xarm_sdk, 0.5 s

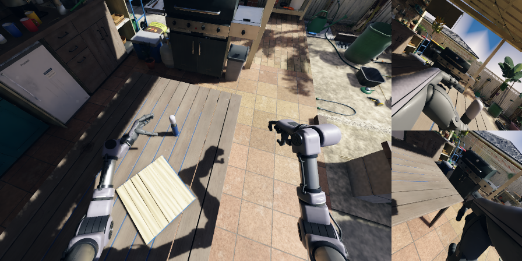R 546 -386 988, 0 1 -100, 98 18 0, 30, tips 16 15 109, 24 78 110, 5 44 74, -11 40 66, -27 38 59. L 638 229 948, 31 -93 -22, -95 -28 -14, 96, tips 15 12 123, 26 -106 124, 5 -106 125, -16 -107 122, -40 -102 103. Base. Head 0 60. Camera 227 0 1595, 50 0 -87, 0 -100 0
right.set_servo_cartesian([545.7, -386.0, 988.0, 179.8, -0.6, 100.3])
right.set_gripper_position(269)
right.move_thumb(15.7, 15.2, 108.7)
right.move_index(23.7, 77.7, 109.6)
right.move_middle(5.0, 43.5, 74.1)
right.move_ring(-11.3, 40.1, 66.1)
right.move_little(-27.0, 37.6, 59.4)
left.set_servo_cartesian([637.7, 229.3, 947.5, -146.6, -74.9, -106.1])
left.set_gripper_position(850)
left.move_thumb(14.7, 12.3, 122.9)
left.move_index(25.9, -105.6, 124.4)
left.move_middle(5.0, -106.3, 125.2)
left.move_ring(-16.1, -106.6, 121.6)
left.move_little(-39.8, -102.2, 103.1)
base.move(0.0, 0.0, 0.0)
head.move(-0.1, 60.0)

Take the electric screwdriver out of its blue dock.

right.set_servo_cartesian([545.9, -386.0, 988.1, 179.8, -0.6, 100.3])
right.set_gripper_position(270)
right.move_thumb(15.8, 15.1, 108.6)
right.move_index(24.4, 77.7, 109.6)
right.move_middle(5.0, 43.7, 73.6)
right.move_ring(-11.4, 40.1, 66.2)
right.move_little(-27.1, 37.6, 59.5)
left.set_servo_cartesian([662.6, 178.1, 933.7, -49.1, -83.4, -198.9])
left.move_thumb(14.8, 11.7, 123.2)
left.move_index(26.4, -105.6, 124.5)
left.move_middle(5.0, -105.8, 125.0)
left.move_ring(-15.9, -105.9, 121.3)
left.move_little(-40.0, -102.4, 103.0)
base.move(-0.1, 0.1, 0.0)
